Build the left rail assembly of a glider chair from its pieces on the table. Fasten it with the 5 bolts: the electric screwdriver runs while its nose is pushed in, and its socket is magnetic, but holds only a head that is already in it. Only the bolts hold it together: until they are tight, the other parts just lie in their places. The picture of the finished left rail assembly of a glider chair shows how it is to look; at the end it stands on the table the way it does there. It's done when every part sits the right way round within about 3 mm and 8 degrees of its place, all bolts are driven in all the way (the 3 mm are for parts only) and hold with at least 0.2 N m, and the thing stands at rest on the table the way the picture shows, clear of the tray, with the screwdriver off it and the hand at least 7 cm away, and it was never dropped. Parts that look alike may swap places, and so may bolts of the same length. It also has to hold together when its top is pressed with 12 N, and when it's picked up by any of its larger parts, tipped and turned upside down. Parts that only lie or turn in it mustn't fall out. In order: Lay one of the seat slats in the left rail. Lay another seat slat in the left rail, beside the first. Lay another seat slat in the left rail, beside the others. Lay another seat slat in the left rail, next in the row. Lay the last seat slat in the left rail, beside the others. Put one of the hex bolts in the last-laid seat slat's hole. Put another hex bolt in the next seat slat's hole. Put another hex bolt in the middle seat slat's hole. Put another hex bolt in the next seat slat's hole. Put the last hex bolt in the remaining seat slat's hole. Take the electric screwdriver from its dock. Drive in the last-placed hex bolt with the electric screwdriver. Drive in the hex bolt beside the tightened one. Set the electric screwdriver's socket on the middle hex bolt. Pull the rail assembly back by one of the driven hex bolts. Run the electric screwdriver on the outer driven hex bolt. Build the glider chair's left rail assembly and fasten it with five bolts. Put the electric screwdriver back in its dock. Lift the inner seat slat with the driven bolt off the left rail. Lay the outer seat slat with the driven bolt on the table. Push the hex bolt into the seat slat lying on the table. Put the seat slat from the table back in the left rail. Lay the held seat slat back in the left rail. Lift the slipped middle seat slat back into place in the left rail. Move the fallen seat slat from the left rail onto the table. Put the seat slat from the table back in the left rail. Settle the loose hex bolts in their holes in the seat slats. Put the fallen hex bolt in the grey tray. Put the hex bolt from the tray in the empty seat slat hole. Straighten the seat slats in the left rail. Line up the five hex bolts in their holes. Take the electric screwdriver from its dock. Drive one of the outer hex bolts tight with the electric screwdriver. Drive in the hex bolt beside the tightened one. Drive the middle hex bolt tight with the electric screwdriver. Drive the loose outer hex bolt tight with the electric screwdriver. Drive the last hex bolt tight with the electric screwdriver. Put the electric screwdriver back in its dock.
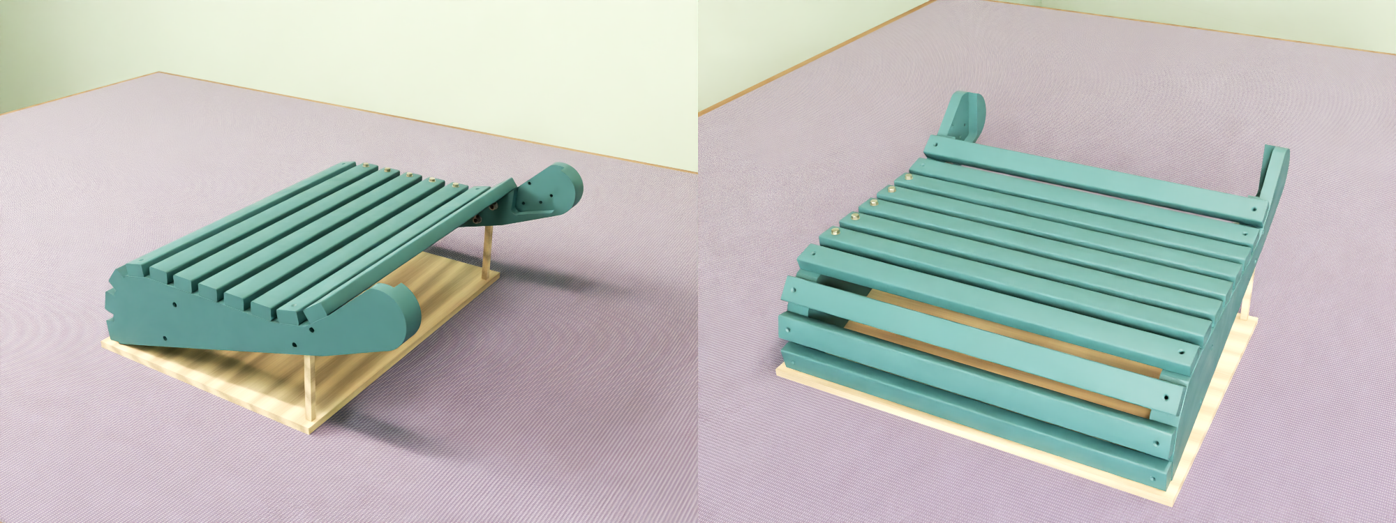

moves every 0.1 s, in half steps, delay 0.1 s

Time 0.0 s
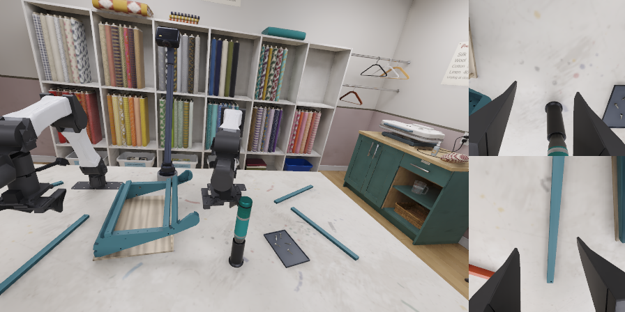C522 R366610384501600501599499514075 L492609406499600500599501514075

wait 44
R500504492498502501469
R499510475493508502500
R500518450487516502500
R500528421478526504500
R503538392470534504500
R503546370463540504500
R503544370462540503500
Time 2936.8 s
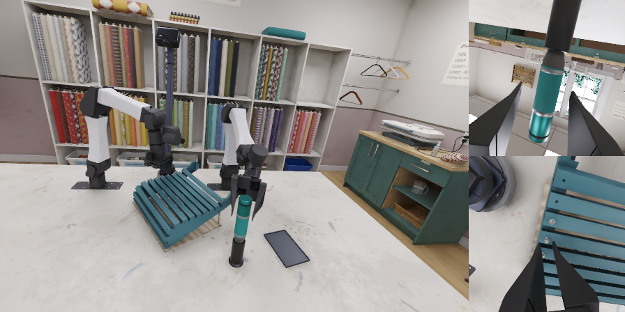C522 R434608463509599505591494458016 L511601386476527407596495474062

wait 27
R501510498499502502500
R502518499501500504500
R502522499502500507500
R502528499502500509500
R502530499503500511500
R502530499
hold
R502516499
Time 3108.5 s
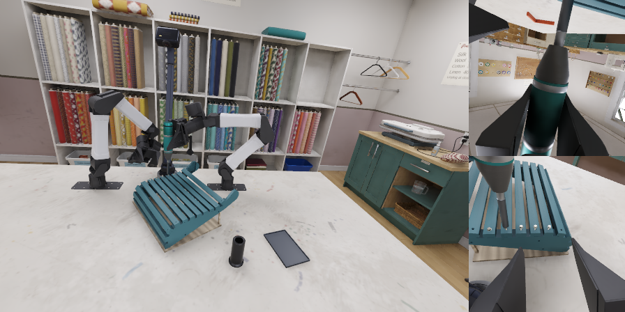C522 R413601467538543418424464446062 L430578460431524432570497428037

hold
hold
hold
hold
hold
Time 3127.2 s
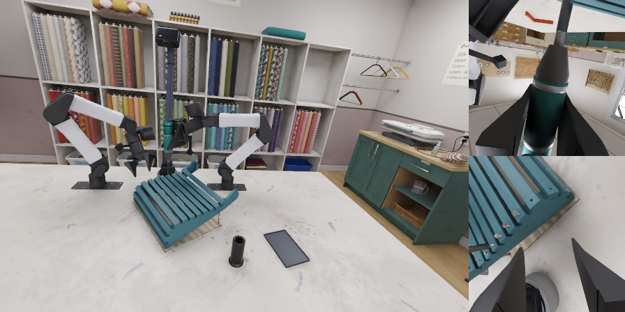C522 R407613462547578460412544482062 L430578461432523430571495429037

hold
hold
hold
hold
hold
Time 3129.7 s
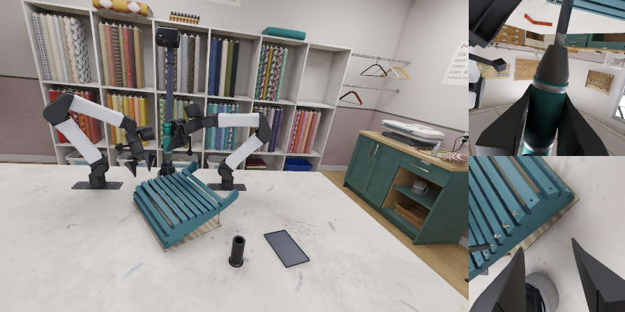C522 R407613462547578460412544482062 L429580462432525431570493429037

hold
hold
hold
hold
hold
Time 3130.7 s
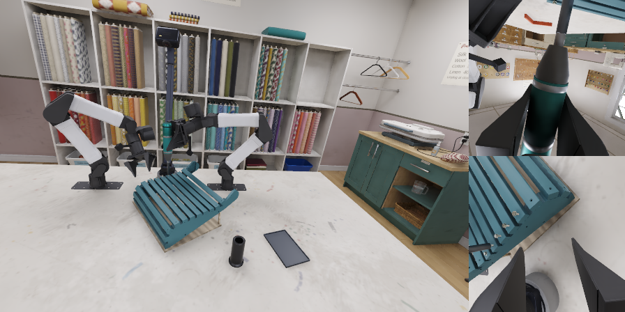C522 R407613462547578460412544482062 L429580461432525431570493429037

hold
hold
hold
L525580507
L525582507501506461500
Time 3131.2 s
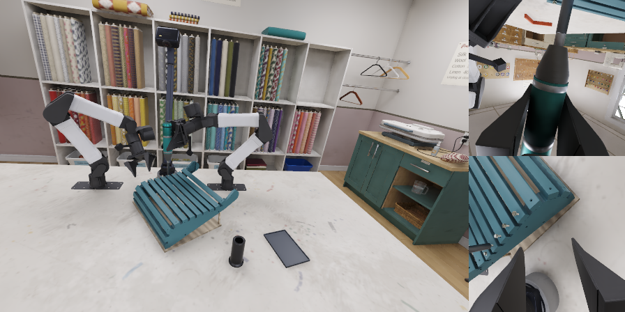C522 R407613462547578460412544482062 L429580461432525431570493429037

L523584507
hold
L525582507501506461500
L525582507
hold
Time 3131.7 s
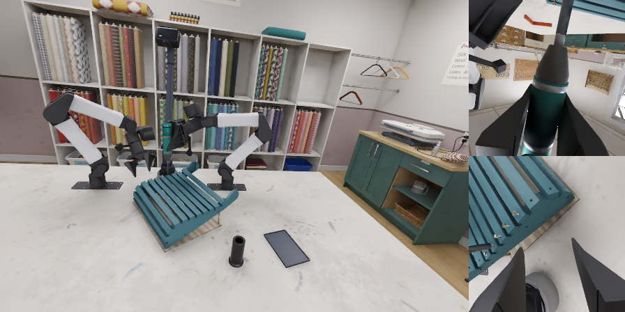C522 R407613462547578460412544482062 L429581462433526431570493429037

L525582507501506461500
hold
L525582507
L526582505501506461500
L525582507
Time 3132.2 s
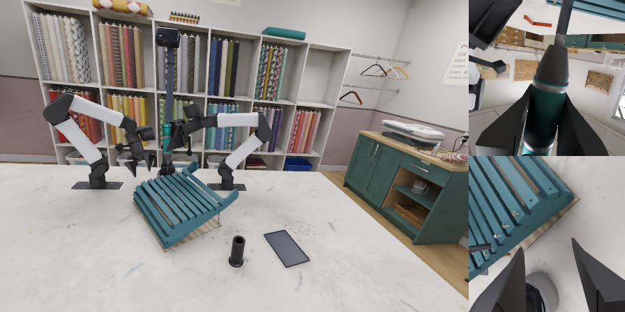C522 R407613462547578460412544482062 L428581462433526431570492429037

L525584507
hold
L525584507501506461500
hold
hold
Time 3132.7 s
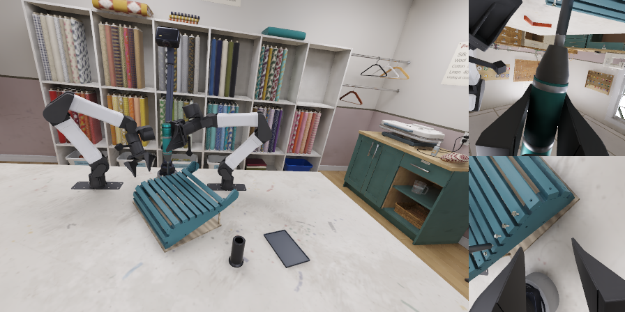C522 R406613462547578460412544482062 L428582462433526431570492429037

L525584507
L525584507501506461500
hold
hold
hold
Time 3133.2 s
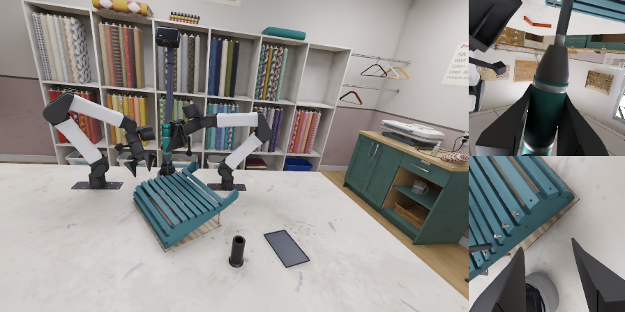C522 R406613462547578460412544482062 L428582462433527431570491429037

hold
hold
hold
hold
hold
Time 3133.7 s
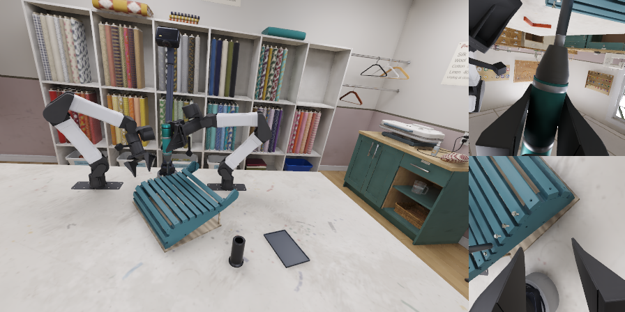C522 R406613462547578460412544482062 L428582462433527431570491429037

hold
hold
hold
hold
hold
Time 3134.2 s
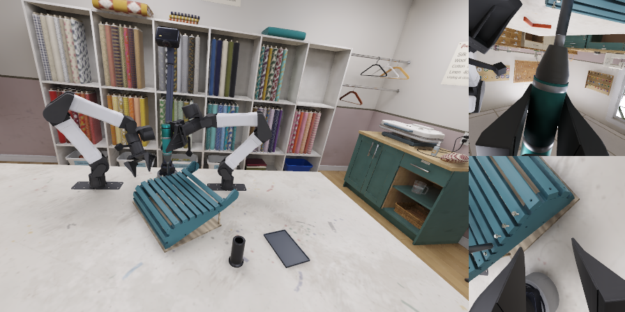C522 R406613462547578460412544482062 L428582462433527431570491429037

hold
hold
hold
hold
hold
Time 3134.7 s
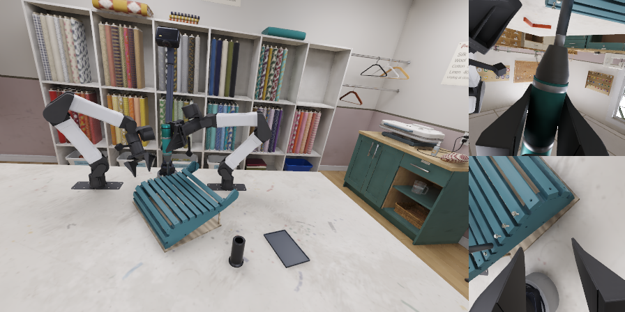C522 R406613462547578460412544482062 L428582462433527431570491429037

hold
hold
hold
hold
hold
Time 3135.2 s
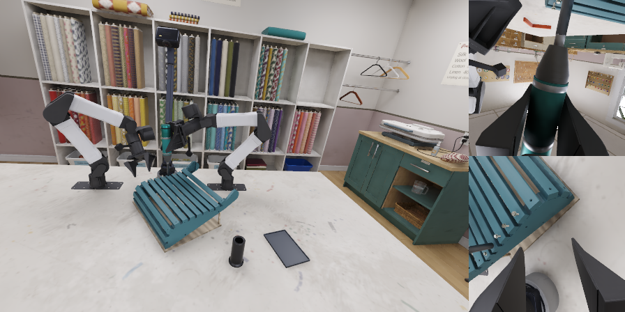C522 R406613462547578460412544482062 L428582462433527431570491429037

hold
L525580507501508461500
hold
hold
hold
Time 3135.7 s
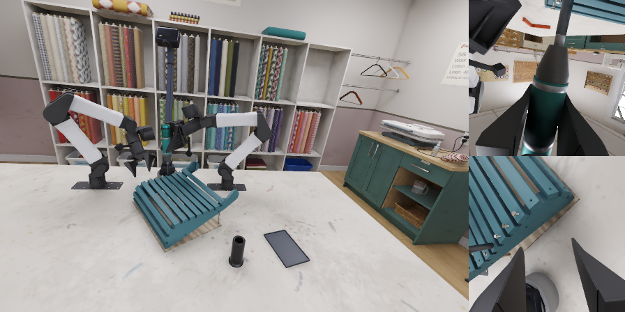C522 R406613462547578460412544482062 L428582461434527430570491430037

hold
hold
hold
hold
hold
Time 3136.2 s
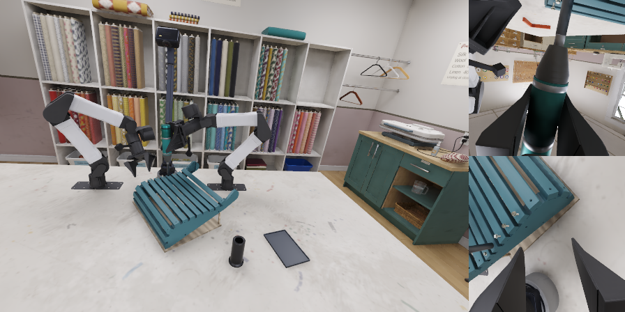C522 R406613462547578460412544482062 L428582461434527430571491430037

hold
hold
hold
hold
hold
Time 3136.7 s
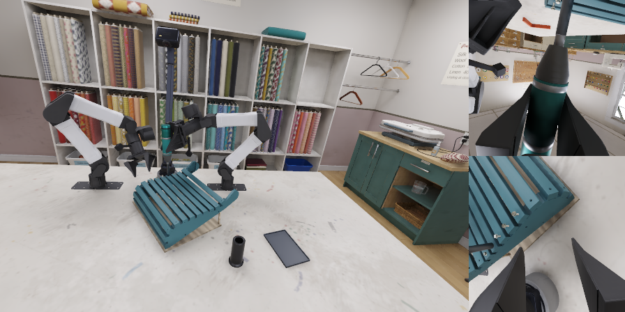C522 R406613462547578460412544482062 L428582461434527430570491430037

hold
hold
hold
hold
hold
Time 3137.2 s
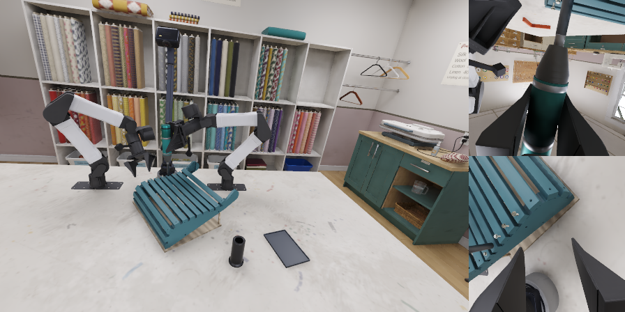C522 R406613462547578460412544482062 L428582461434527430570491430037

hold
hold
hold
hold
hold
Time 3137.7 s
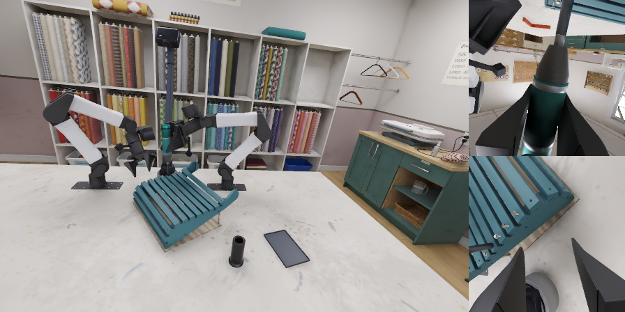C522 R406613462547578460412544482062 L428582461434527430570491430037

hold
hold
hold
hold
hold
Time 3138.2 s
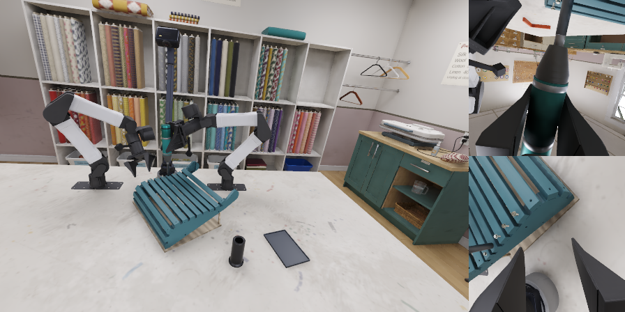C522 R406613462547578460412544482062 L428582461434527430570491430037

hold
hold
hold
hold
hold
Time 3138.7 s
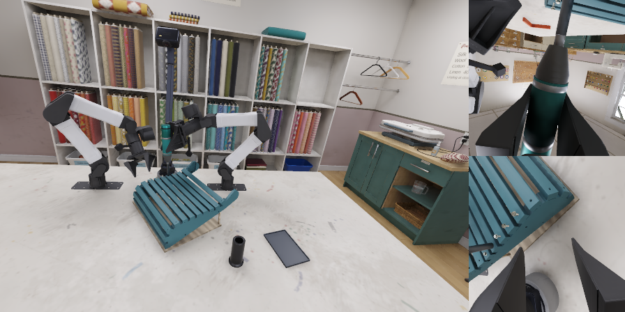C522 R406613462547579460412544482062 L428582461434527430570491430037

hold
hold
hold
hold
hold
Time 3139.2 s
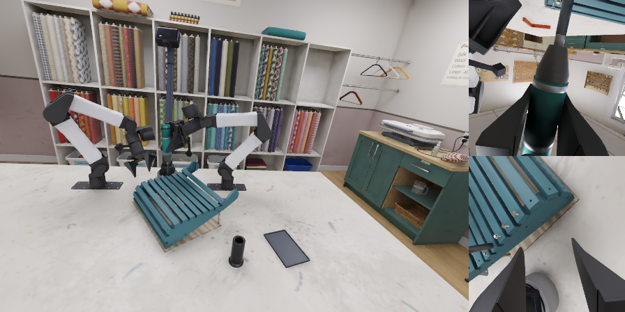C522 R406613462547579460412544482062 L428582461434527430570491430037

hold
hold
hold
hold
hold
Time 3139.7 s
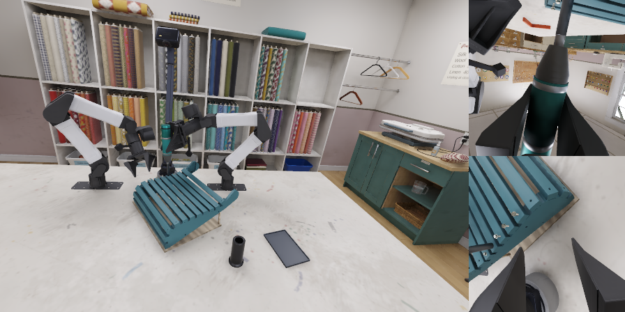C522 R406613462547579460412544482062 L428582461434527430570491430037

hold
hold
hold
hold
hold
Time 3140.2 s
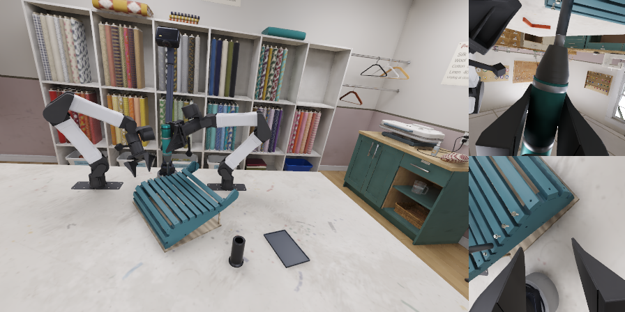C522 R406613462547579460412544482062 L428582461434527430570491430037

hold
hold
hold
hold
hold
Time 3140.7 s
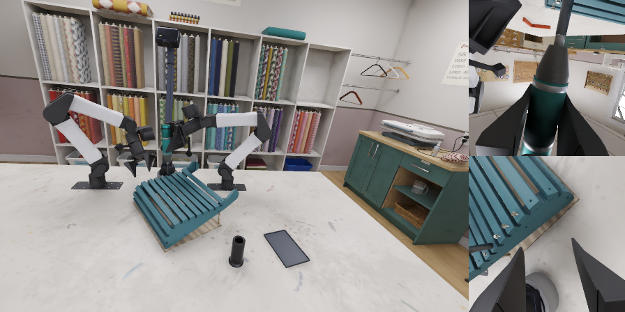C522 R406613462547579460412544482062 L428582461434527430570491430037

hold
hold
hold
hold
hold
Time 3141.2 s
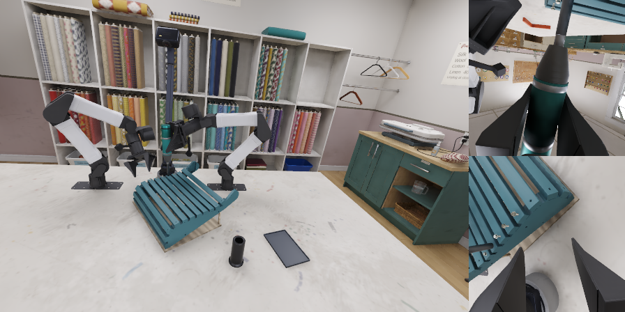C522 R406613462547579460412544482062 L428582461434527430570491430037

L525576507
L520556504500506471500
L515530500499504483500
L509510498500502492500
L502492499500502500500
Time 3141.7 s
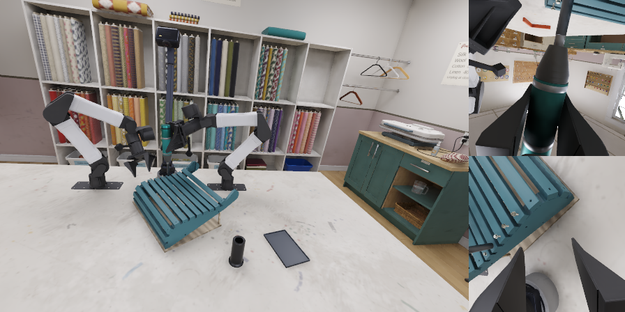C522 R406613462547579460412544482062 L428582461434527430571492430037

L496472499499502510500
L490454499499502516500
L486432498498500527500
L485410495499500537500
L485404495499498539500
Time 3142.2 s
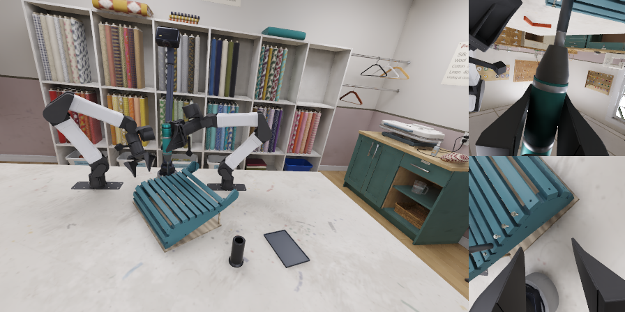C522 R406613462547579460412544482062 L429581461434526430571492430037

hold
L485418495500498535500
L486432498500496529500
L488436499
hold
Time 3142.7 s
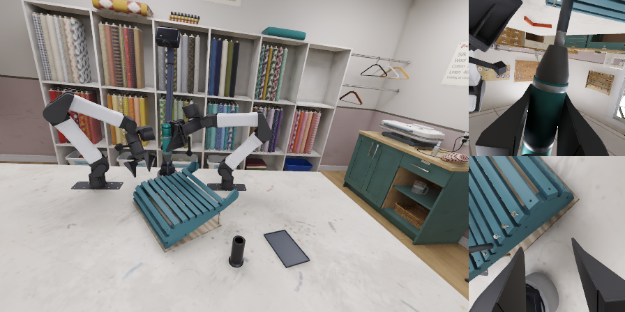C522 R406613462547579460412544482062 L429581461433525430571493430037

L488438497
hold
hold
hold
hold
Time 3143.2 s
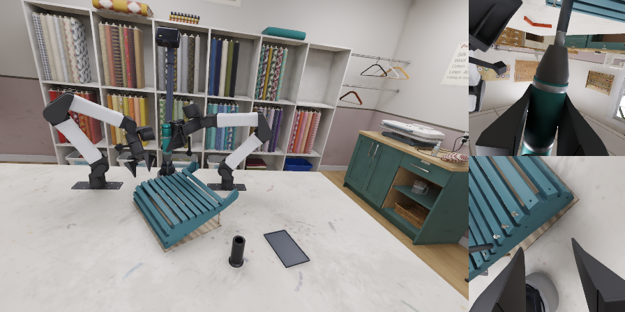C522 R406613462547579460412544482062 L429581461433525430571493430037

hold
hold
hold
hold
hold
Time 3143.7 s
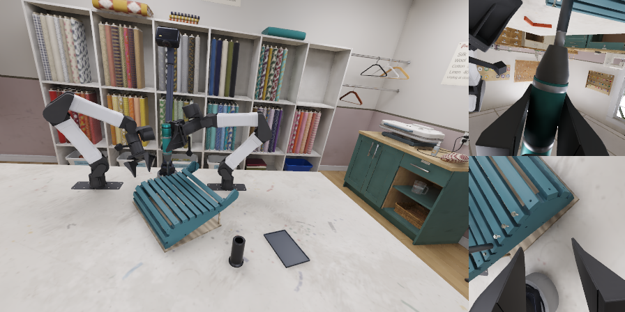C522 R406613462547579460412544482062 L429581461433525430571493430037

hold
hold
hold
hold
hold
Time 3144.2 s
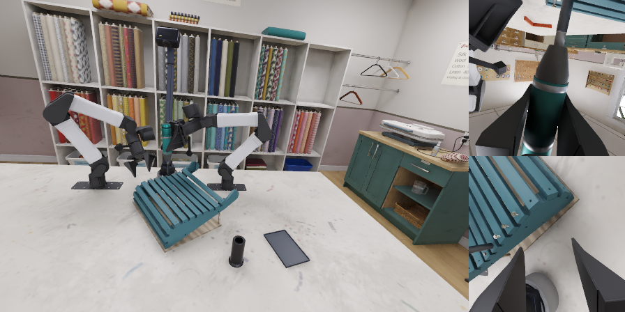C522 R406613462547579460412544482062 L429581461433525430571493430037

hold
hold
hold
hold
hold
